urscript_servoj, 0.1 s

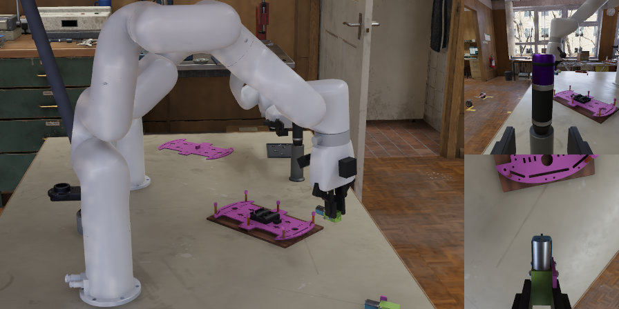R joints 18 10 -5 122 1 43 -110, 552 -216 132, 8 2 -100, 85 52 8, 18. L joints -19 51 -23 92 77 120 -149, 554 404 145, 11 -99 0, -99 -11 -1, 52. Camera 208 -1636 709, 8 95 -30, 100 -8 0
servoj([0.3094, 0.1826, -0.0821, 2.1325, 0.0183, 0.7463, -1.9133]) # right
rq_move(203) # right
servoj([-0.3379, 0.8864, -0.3998, 1.6122, 1.3425, 2.1014, -2.6025]) # left
rq_move(107) # left

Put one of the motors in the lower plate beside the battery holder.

servoj([0.3683, 0.1336, -0.0466, 2.1435, -0.0400, 0.8314, -1.8345]) # right
rq_move(231) # right
